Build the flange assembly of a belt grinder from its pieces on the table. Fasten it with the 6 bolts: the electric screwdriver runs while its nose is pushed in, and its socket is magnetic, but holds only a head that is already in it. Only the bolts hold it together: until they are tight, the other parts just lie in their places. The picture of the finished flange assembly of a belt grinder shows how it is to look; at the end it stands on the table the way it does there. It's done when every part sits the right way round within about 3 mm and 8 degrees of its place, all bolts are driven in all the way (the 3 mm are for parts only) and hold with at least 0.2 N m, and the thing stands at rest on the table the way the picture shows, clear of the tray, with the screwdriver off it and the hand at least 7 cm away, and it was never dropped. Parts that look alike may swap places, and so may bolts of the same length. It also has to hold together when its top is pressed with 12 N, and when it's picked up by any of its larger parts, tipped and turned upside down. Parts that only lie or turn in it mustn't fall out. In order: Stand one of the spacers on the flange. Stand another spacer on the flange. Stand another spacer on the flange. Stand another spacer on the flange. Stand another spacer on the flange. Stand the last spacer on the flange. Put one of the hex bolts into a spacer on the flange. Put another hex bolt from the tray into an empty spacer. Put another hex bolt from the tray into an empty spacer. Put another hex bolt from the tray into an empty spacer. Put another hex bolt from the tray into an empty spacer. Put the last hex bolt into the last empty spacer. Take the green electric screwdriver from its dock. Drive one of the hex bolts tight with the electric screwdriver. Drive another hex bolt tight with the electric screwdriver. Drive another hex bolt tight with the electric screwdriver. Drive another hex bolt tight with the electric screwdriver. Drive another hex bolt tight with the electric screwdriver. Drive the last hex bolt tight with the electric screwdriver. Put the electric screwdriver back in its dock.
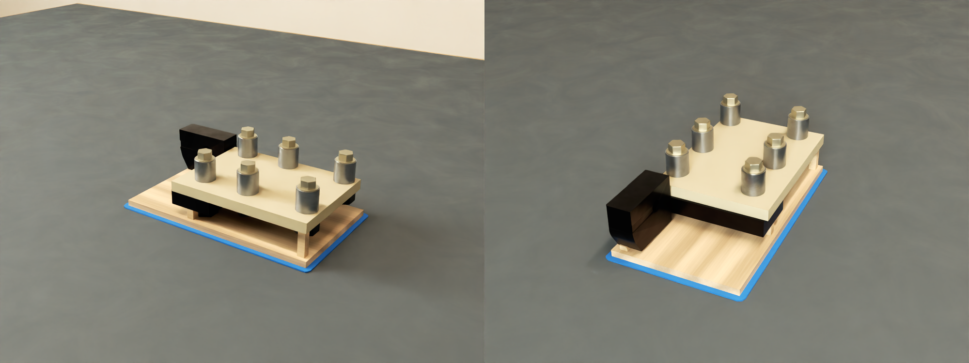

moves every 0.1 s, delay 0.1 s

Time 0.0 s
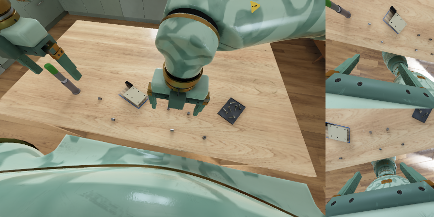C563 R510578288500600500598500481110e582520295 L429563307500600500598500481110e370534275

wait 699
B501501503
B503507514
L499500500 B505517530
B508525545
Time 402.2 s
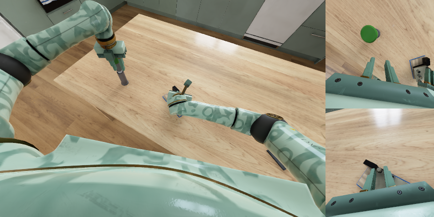C563 R526638344518567572596502474023e581587276 L449606357500600500600500500029e398558305

hold
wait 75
R500498500
R500495500
R504491497
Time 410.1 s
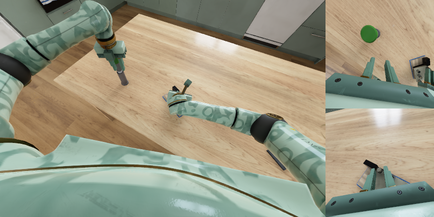C563 R526637344518567572596502474023e581587276 L449606357500600500600500500029e398558305

R512488492
R522488486499501499503e523497493
R531491480499502499500
R537495477499502499496e534496482
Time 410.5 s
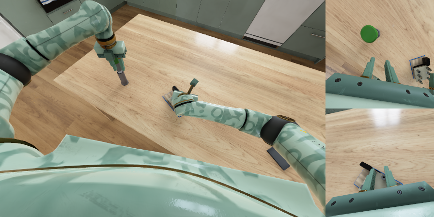C563 R533632339519568571596502473026e588586274 L449606357500600500600500500029e398557305

R540498476498502499500
R541499475498503499500
R542500475499503499500e534491477
R542501476499503499500
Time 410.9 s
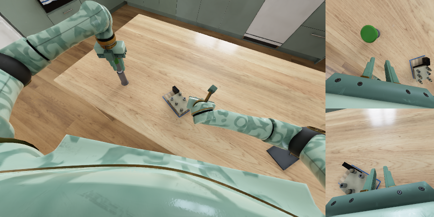C563 R551632328522569569595500470022e603584264 L449606357500600500600500500029e398558305

R542500476498502499500
R541500475498502499500e531483474
R540499476498503499500
R542499476498503499500
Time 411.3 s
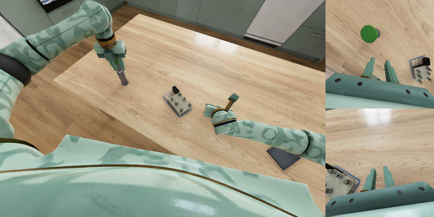C563 R569632317525570567594498467022e617578253 L449606357500600500600500500029e398557305

R543500476499502499500
R543501475499502499500e524473469
R541501476498502499500
R541501476498502499500
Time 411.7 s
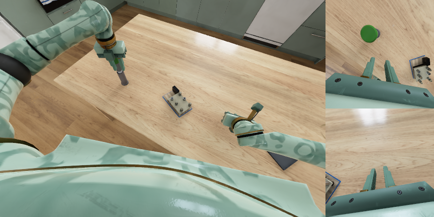C563 R587632307528571564593496464022e629568239 L449606357500600500600500500029e398558305

R541501475498502499500
R541501475498503499500
R539502474
R539503473499502499500
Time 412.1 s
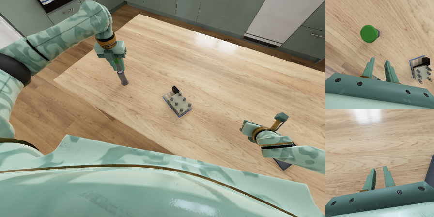C563 R605633296531573561592494461022e636556225 L449606357500600500600500500029e398558305

R539503475498502499500
R539502477498503500500
R540501476499503500500
R541501474498502499500
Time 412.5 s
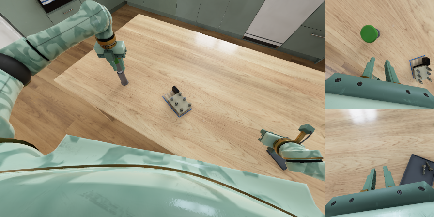C563 R623634285534574558590493458022e638545213 L449606357500600500600500500029e398558305

R541501473498502499500
R540503473498502499500
R541505473499502499500
R540508475499502500500
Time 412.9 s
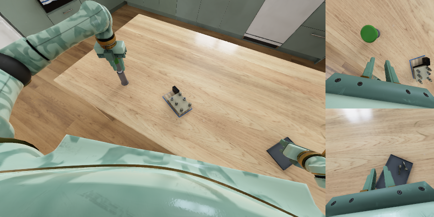C563 R641635273536575555589490455022e637535205 L449606357500600500600500500029e398558305

R537510477498502500500
R532511481498502499500
R526513485499502499500
R517512491
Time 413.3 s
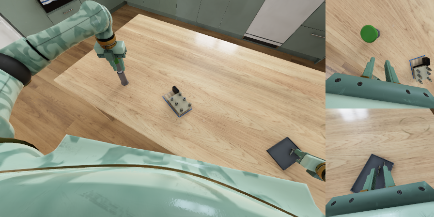C563 R657640264538576553588489453022e637532203 L449606357500600500600500500029e398558305

R508509496499501500500
R502505498
hold
R500500500
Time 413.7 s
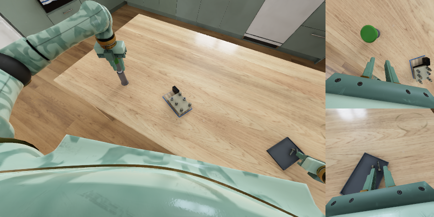C563 R660644262539577552587488452022e637535204 L449606357500600500600500500029e398558305

hold
hold
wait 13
R500501499501499500500
R499503499
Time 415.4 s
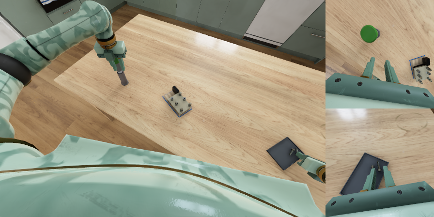C563 R660644262539576552587488452022e637535204 L449606357500600500600500500029e398558305

R499505499500499500500
R500506499
R500505499
R499505499
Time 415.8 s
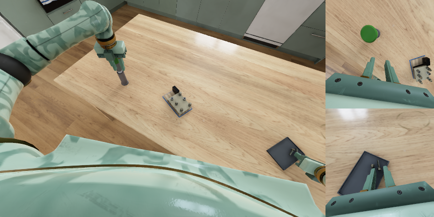C563 R660646262538576552588488454022e637537205 L449606357500600500600500500029e398558305

R499505499
R500505500
R500504501
R500502501
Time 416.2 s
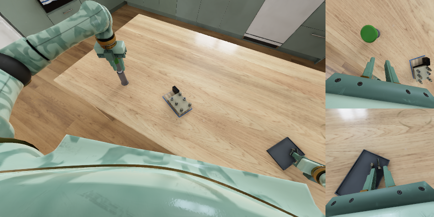C563 R660648262538576553588488454022e637538206 L449606357500600500600500500029e398558305

R501501503
R500501500
hold
hold
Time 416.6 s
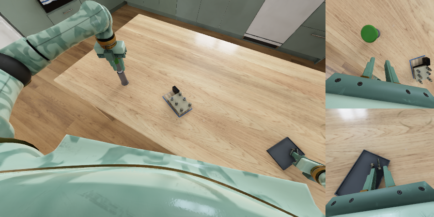C563 R660648262538576553588488454022e637539207 L449606357500600500600500500029e398558305

hold
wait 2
R500501499500500501488
hold
R498502500
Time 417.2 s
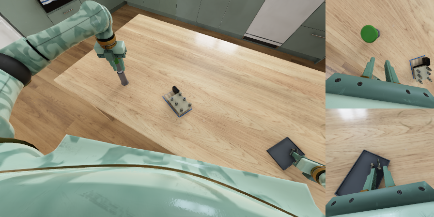C563 R660648262538576553588488453010e637539207 L449606357500600500600500500029e398558305

hold
hold
hold
hold
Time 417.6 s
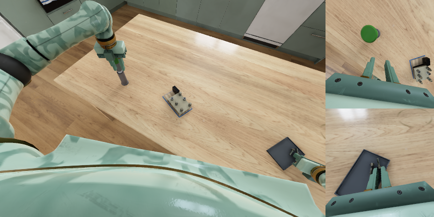C563 R660649262538576553588488454009e637539207 L449606357500600500600500500029e398558305

hold
R500501499500500500514
hold
hold
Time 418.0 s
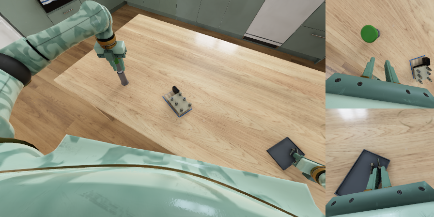C563 R659649263538576553588489454022e638539207 L449606357500600500600500500029e398558305

R501501498
hold
hold
hold
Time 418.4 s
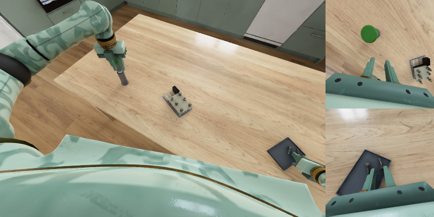C563 R660648262538576553588489454023e637539207 L449606357500600500600500500029e398558305

hold
hold
hold
hold
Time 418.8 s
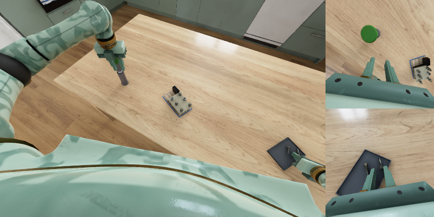C563 R660648262538576553588489454023e637539207 L449606357500600500600500500029e398558305

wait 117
R501498499
R501495499
R503488503500498500500
R505484506500496500500
R506488506500495500500
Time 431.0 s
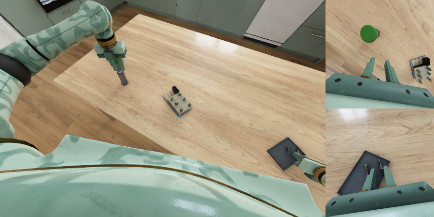C563 R660646263537576553588489455023e637537206 L449606357500600500600500500029e398558305

R506495506500495501500
R505501504
R502504501500499500500
hold
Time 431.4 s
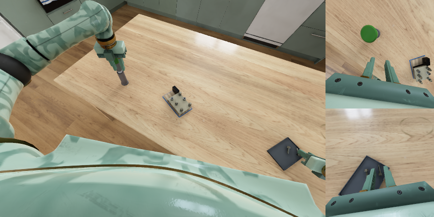C563 R663643265533576555591489460023e637535205 L449606357500600500600500500029e398558305

hold
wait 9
R499500500
R499502499500499500500
R500505499
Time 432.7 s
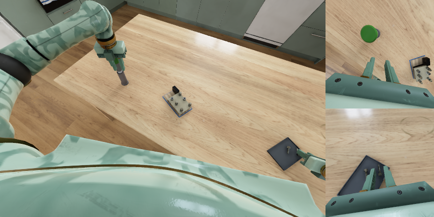C563 R663644265533576555591489461023e637536205 L449606357500600500600500500029e398558305

R500507499
R500509499500500499500
R500507499
R500504499
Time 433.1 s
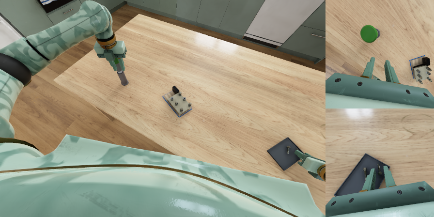C563 R663647265533576556592488461023e637538206 L449606357500600500600500500029e398558305

R500501499
R500500500
R500500500500500500487
hold
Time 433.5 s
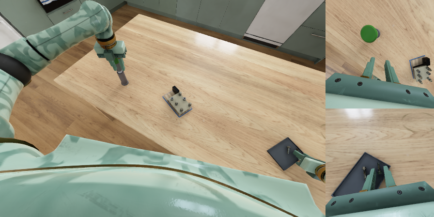C563 R663648265533576556592488461023e637539207 L449606357500600500600500500029e398558305

hold
hold
hold
R500500500500500500496
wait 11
R500499500500500500490
R499496500
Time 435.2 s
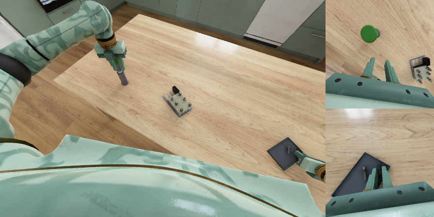C563 R663648265533576556591488461014e637539207 L449606357500600500600500500029e398558305

R497491502499501501500
R491485505497502501500
R485480508495503502500
R477480513493504504500
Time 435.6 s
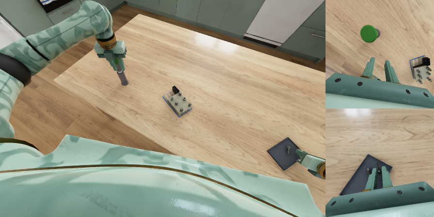C563 R660643266534578552591488460013e637536206 L449606357500600500600500500029e398558305

R470484517491505505500
R464487519490506506500
R459490520489507507500
R458493520489507507500
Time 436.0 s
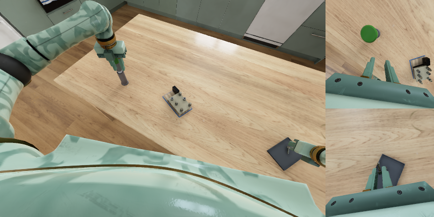C563 R646636274531587539588489454013e637533206 L449606357500600500600500500029e398558305

R458494520488507507500
R459494521489507507500
R459494521489507507500
R460495521490507507500
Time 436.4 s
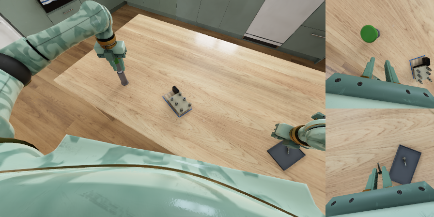C563 R628633283525595520584490446013e638542213 L449606357500600500600500500029e398558305

R459496522490507508500
R458497523490507508500
R458496523490507508500
R458495522490507508500
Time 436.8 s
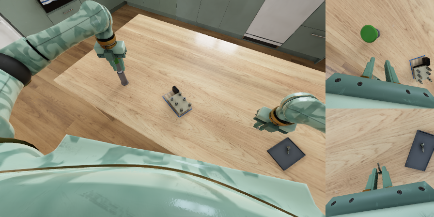C563 R609632293514599503579491439013e636555228 L449606357500600500600500500029e398558305

R460494521491507508500
R460494522491507509500
R460494523491507509500
R458494524492507509500
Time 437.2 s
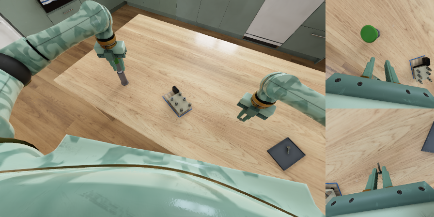C563 R592629303501599488573491432013e629563246 L449606357500600500600500500029e398558305

R458495524492507509500
R459496524492507510500
R459498524493507510500
R458498523493507510500
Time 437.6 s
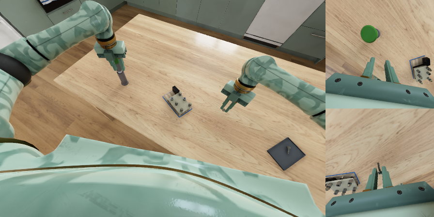C563 R573627314485596475567492426013e619566263 L449606357500600500600500500029e398558305

R458497523493507510500
R459497523494507510500e468507525
R461497522494507510500
R461498521494507511500
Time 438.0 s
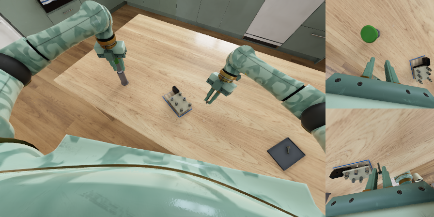C563 R555627324468589467560492420013e605569276 L449606357500600500600500500029e398558305

R462500521495507510500
R464502520495507510500
R467504518495507509500
R475508513497505507500
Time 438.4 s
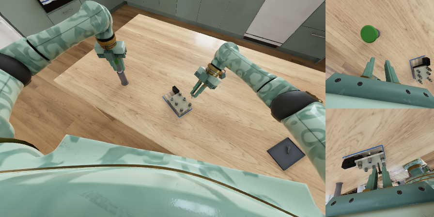C563 R538627333451579463553493415013e589570285 L449606357500600500600500500029e398558305

R486511507499503504500
R494510503
R499507500
R500504499500500500500
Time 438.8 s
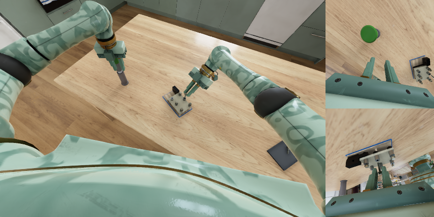C563 R532631336445575463550494414013e578571288 L449606357500600500600500500029e398558305

hold
hold
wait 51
R500501499
R500502499
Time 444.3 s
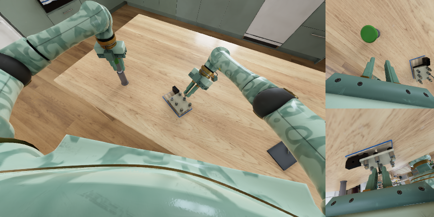C563 R532631336445575463550494414013e578571288 L449606357500600500600500500029e398558305

R499502499
R499503500
R500504500
R499504499
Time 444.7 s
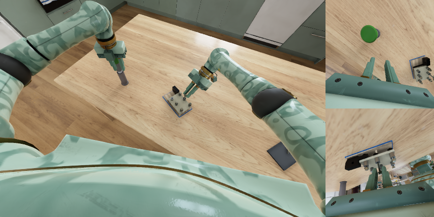C563 R532633336445575463550494414013e577572288 L449606357500600500600500500029e398558305

R499504499
R500504500
R500504500
R500505500
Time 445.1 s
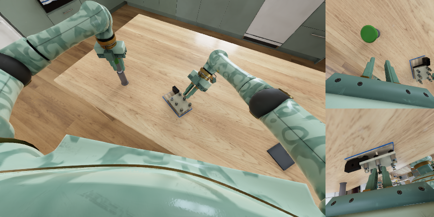C563 R532635336445575463550494414013e575572288 L449606357500600500600500500029e398558305

R500505500
R499503500
R499502500
hold
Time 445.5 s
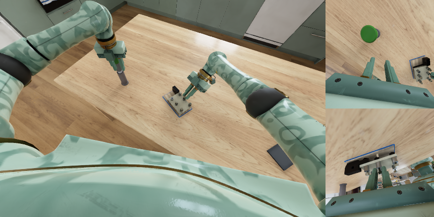C563 R531637336445575463550493414013e573572289 L449606357500600500600500500029e398558305

R500500499500500500515
R500499499500500500510
hold
hold
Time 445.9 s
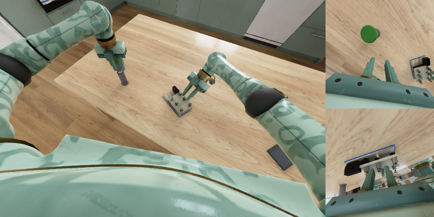C563 R531637336445575463550493414023e573572289 L449606357500600500600500500029e398558305

hold
hold
hold
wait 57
R501497499
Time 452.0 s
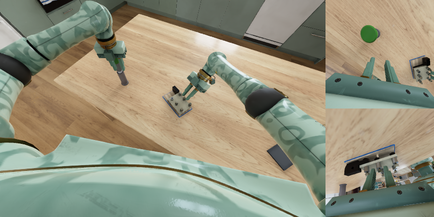C563 R531637336445575463550493414023e573572289 L449606357500600500600500500029e398558305

R502493498
R509490495500499500500
R517489489501497500500
R527491484501496500500
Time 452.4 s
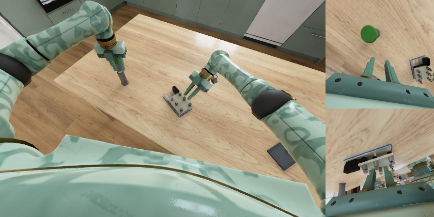C563 R534634334446575462551494414023e578573287 L449606357500600500600500500029e398558305

R536494480501495499500
R540497478501494499500
R541499477501493499506
R542500476501493500500
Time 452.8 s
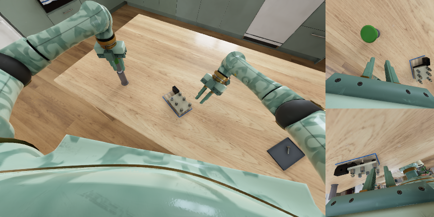C563 R550632326450577460557495418027e594574280 L449606357500600500600500500029e398558305

R543500476501494500500
R543499477500494499500
R543499478500493499500
R542499478501493499500
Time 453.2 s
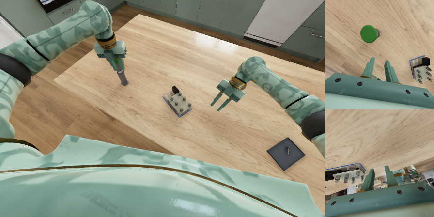C563 R569632316455578457565496424029e607573271 L449606357500600500600500500029e398558305

R543499476501493499500
R543498474501493500500
R543499473501494500500
R543500474501494499500e518496476
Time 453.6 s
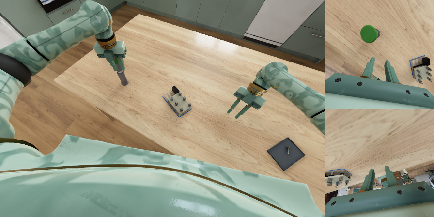C563 R588631305460580455572497431029e618570262 L449606357500600500600500500029e398558305

R542501476501493499500
R542501477501493499500
R542500479502494499500
R542502479502494499500
